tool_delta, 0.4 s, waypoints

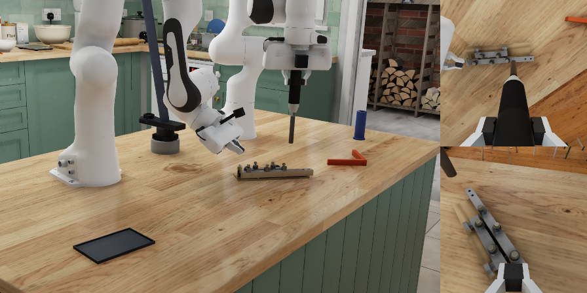R 74 445 1577, 78 53 -32, -39 1 -92, 0. L 231 236 1607, 0 100 1, 99 0 16, 33. Camera 1295, 1 27 96, 100 -3 0

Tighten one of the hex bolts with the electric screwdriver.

R487502504501523498500 L475478530500499504467
